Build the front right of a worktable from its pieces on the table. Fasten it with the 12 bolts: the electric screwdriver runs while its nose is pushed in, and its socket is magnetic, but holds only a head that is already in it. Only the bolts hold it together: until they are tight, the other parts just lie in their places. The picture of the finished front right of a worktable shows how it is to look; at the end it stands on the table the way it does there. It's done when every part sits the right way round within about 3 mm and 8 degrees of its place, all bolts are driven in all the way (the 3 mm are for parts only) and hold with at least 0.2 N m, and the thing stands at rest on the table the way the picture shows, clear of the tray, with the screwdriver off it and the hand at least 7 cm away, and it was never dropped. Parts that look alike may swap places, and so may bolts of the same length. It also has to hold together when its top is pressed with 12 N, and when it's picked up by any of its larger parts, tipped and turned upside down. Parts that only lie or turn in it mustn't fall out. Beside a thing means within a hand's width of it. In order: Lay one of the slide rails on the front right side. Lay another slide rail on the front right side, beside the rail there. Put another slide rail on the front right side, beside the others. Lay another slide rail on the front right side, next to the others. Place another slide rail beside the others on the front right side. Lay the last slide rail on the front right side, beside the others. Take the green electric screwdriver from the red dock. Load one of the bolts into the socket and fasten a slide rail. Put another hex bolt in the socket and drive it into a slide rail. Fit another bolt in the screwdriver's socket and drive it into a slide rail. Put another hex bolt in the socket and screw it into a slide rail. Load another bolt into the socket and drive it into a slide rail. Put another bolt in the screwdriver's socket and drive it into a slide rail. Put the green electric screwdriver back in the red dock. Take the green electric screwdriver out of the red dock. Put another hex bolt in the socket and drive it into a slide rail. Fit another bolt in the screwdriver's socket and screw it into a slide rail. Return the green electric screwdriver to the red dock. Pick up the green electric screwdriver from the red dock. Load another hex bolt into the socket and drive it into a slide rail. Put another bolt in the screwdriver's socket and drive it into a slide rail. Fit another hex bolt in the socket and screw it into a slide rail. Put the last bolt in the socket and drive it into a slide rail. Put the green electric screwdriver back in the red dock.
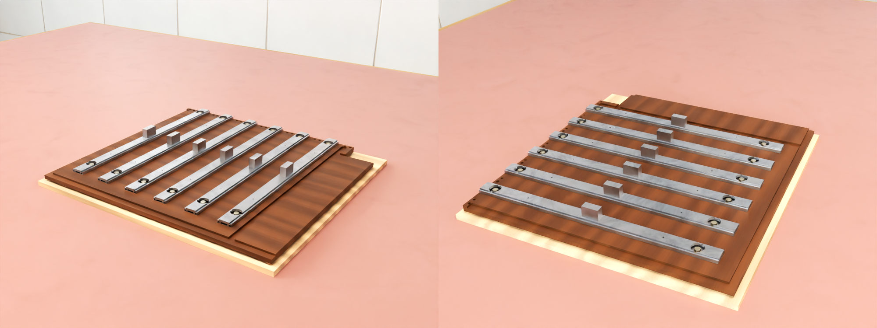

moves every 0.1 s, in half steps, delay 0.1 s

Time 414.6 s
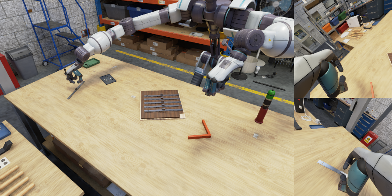C537 R356696559510599489404513525009t524537634i526579635m509554592e458614639 L571624416500600500582500558005t524460633i527424635m509445593e705579453

R482534508
R498526501
R502510499
hold
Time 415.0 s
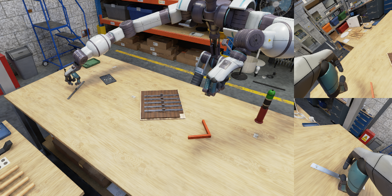C537 R352701561509599489405511529009t524537634i526579635m509555592e459617632 L571624416500600500582500558005t524460633i527424635m509445593e705579453

R502502499500500500500
hold
R499500498
hold
hold
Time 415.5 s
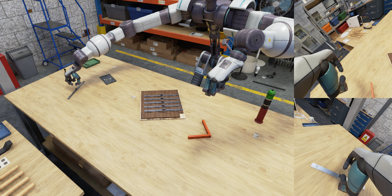C537 R352701561508599489405511529009t524537634i526579635m509555592e459617632 L571624416500600500582500558005t524460633i527424635m509445593e705579453

hold
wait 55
R500504500
R500516500
R499528503
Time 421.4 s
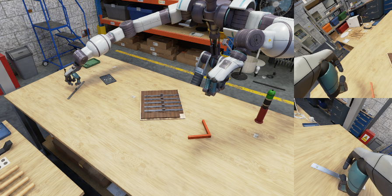C537 R352702561508599489405511529009t524537634i526579635m509555592e459617632 L571624416500600500582500558005t524460633i527424635m509445593e705579453

R499534503500498500500
R499532503
R499526503
R499520503
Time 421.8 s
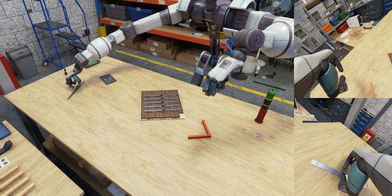C537 R352708561509599489405512528009t524537634i526579635m509555592e460620630 L571624416500600500582500558005t524460633i527424635m509445593e705579453

hold
hold
R500500500
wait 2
Rt500503500i500499500
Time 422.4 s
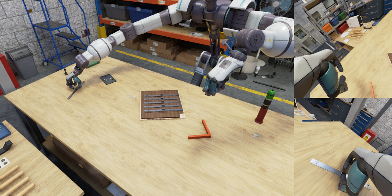C537 R352710561509599489405511528009t524537634i526579635m509555592e460621629 L571624416500600500582500558005t524460633i527424635m509445593e705579453

Rt500506500i500496500
Rt500506500i501495500
Ri501495500
Rt500502500i501495500
Rt500497499i500495500
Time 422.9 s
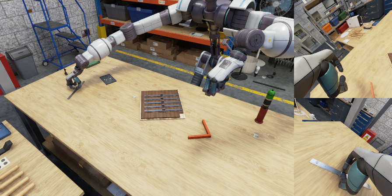C537 R352710561509599489405511528002t524542634i527575635m509555592e460621629 L571624416500600500582500558005t524460633i527424635m509445593e705579453

Ri500495500
Rt500497500i500495500
Ri501495500
Rt500503499i500499499
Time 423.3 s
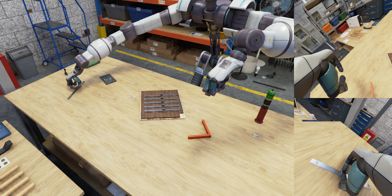C537 R352710562509599489405511528001t524540633i527569635m509554592e460621629 L571624416500600500582500558005t524460633i527424635m509445593e705579453

Rt501507498i501497498m500500498
Rt501509497i501495497m500499496
Rt501508498
Ri501494497m500500496
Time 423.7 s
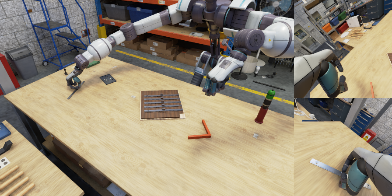C537 R352710562509599489405511528000t524543632i528567635m509554591e460621629 L571624416500600500582500558005t524460633i527424635m509445593e705579453

Rm500500496
Rm500500496
Rm500500496
Rm500500496
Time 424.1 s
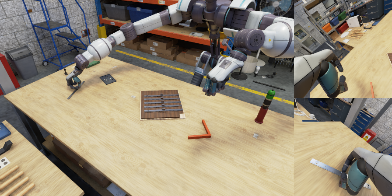C537 R352710561509599489405511528000t524544633i528567635m509554585e460621629 L571624416500600500582500558005t524460633i527424635m509445593e705579453

Rm500500496
Rm500500497
Rm500501497
hold
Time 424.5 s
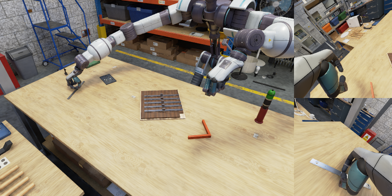C537 R352710561509599489405511528000t524544633i528567635m509554581e460621629 L571624416500600500582500558005t524460633i527424635m509445593e705579453

Rm500502499
hold
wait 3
R500490500
R500474500e495482512
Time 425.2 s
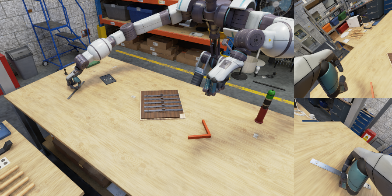C537 R352710561509599489405511528000t524544633i528567635m509556579e460621629 L571624416500600500582500558005t524460633i527424635m509445593e705579453

R502452499500498500500
R507434501500496500500
R516436500500488500500t501507497i501493496
R529450498500476500500
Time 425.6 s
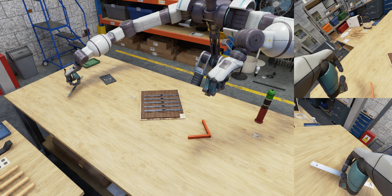C537 R353699561508599490404511526000t524544633i528567635m509556579e459617634 L571624416500600500582500558005t524460633i527424635m509445593e705579453

R539468496499468498500
R543480495499464498500e501482559
R544490494499462498500
R546494493499462498500
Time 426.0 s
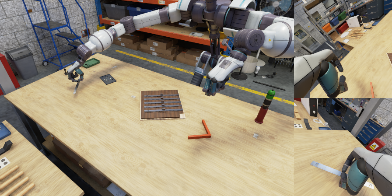C537 R361693560510599492401510503000t524544633i528566635m509556579e458613647 L571624416500600500582500558005t524460633i527424635m509445593e705579453

R547498494499460498500
R545500495499460498500
R543500495499460498500
R544500494499460498500
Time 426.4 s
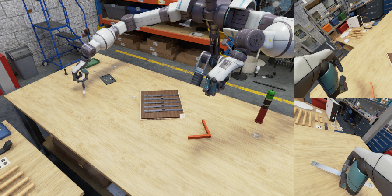C537 R371693559512599496404510474000t524544633i528566635m509556579e460611657 L571624416500600500582500558005t524460633i527424635m509445593e705579453

R545502491499460498500
R544500494499460498500e504490523
R544498492499460498500i501493497
R543498495499460498500
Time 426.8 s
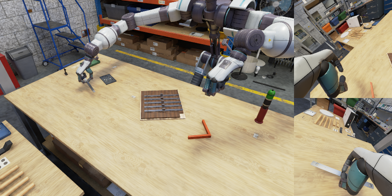C537 R380693558512599500416510447000t524544633i528566635m509556579e461610663 L571624416500600500582500558005t524460633i527424635m509445593e705578453

R545502495499460498500t501508496
R545500495499460498500
R548500492499460498500
R550498491499462498500
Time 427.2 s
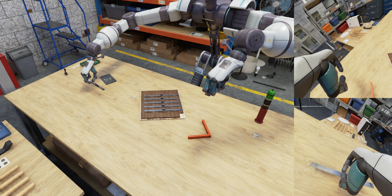C537 R390693557512599503435510425000t524544634i528566636m509556579e462610667 L571624416500600500582500558005t524460633i527424635m509445593e705578453

R548496492499462498500
R546496493501460497500
R547498494501460497500
R548500492499460498500e498500501
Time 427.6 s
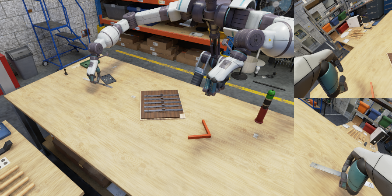C537 R400692555510599507459511409000t524544634i528566636m509556579e463610669 L571624416500600500582500558005t524460633i527424635m509445593e705578453

R546500493499460498500
R548498492499460498500
R546496493501460497500
R545500495501460497500
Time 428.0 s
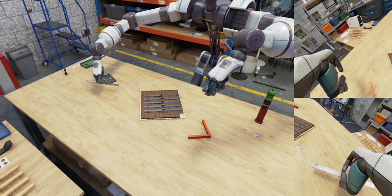C537 R411692554508599509487510401000t524544634i528566636m509556579e463610670 L571624416500600500582500558005t524460633i527424635m509445593e705579453

R545500495501460497500
R546500493499460498500
R548500492499460498500e497502486
R548500492502460499500
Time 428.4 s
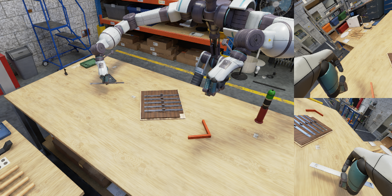C537 R420692553505599511516510402000t524544634i528566636m509556579e463612668 L571624416500600500582500558005t524460633i527424635m509445593e705579453

R548498492502460499500
R548500492502460499500
R548500492501462497500
R550502491501462497500
